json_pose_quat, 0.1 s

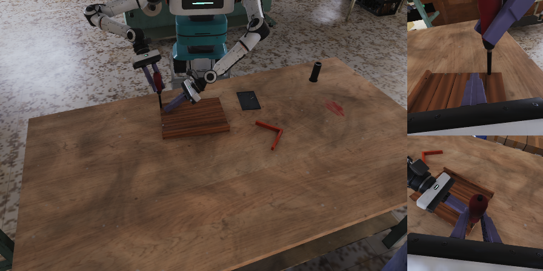R 475 -231 910, 61 35 -71, 50 -87 0, 29. L 504 -202 805, 21 -82 -53, -97 -25 0, 0. Base. Camera 1592 -123 1693, -71 6 -70, 9 100 0
{"right": {"position": [0.475, -0.231, 0.910], "rotation": [0.099, -0.894, -0.236, -0.368], "gripper": 0.029}, "left": {"position": [0.504, -0.202, 0.805], "rotation": [0.298, 0.691, -0.535, 0.384], "gripper": 0.000}, "base": [0.000, 0.000, 0.000]}

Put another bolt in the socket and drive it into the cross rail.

{"right": {"position": [0.476, -0.231, 0.903], "rotation": [0.100, -0.895, -0.235, -0.367], "gripper": 0.001}, "left": {"position": [0.505, -0.202, 0.804], "rotation": [0.298, 0.691, -0.535, 0.383], "gripper": 0.002}}
